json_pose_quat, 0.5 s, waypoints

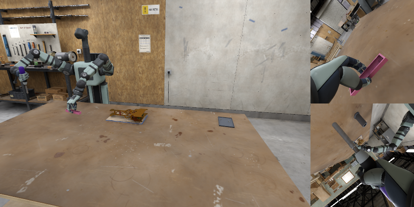R 584 -276 275, 93 34 -11, -35 93 -9, 0, tips 29 53 87, 17 30 59, 5 30 58, -7 27 54. L 642 134 58, 2 0 -100, -95 32 -2, 17, tips 13 -24 104, 20 -54 105, 5 -54 105, -8 -36 47. Base. Camera 1718 847 526, -94 -9 -34, -10 100 0
{"right": {"position": [0.584, -0.276, 0.275], "rotation": [0.660, -0.163, 0.728, 0.087], "gripper": 0.000, "thumb": [0.029, 0.053, 0.087], "index": [0.017, 0.030, 0.059], "middle": [0.005, 0.030, 0.058], "ring": [-0.007, 0.027, 0.054]}, "left": {"position": [0.642, 0.134, 0.058], "rotation": [0.008, -0.582, 0.813, -0.006], "gripper": 0.017, "thumb": [0.013, -0.024, 0.104], "index": [0.020, -0.054, 0.105], "middle": [0.005, -0.054, 0.105], "ring": [-0.008, -0.036, 0.047]}, "base": [0.000, 0.000, 0.000]}

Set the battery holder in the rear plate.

{"right": {"position": [0.583, -0.276, 0.275], "rotation": [0.658, -0.164, 0.730, 0.086], "thumb": [0.029, 0.055, 0.086], "index": [0.018, 0.038, 0.047], "middle": [0.005, 0.038, 0.048], "ring": [-0.008, 0.036, 0.046]}, "left": {"position": [0.642, 0.134, 0.060], "rotation": [0.008, -0.582, 0.813, -0.005], "gripper": 0.003, "thumb": [0.014, -0.036, 0.101], "index": [0.019, -0.047, 0.104], "middle": [0.005, -0.048, 0.103], "ring": [-0.008, -0.035, 0.048]}}
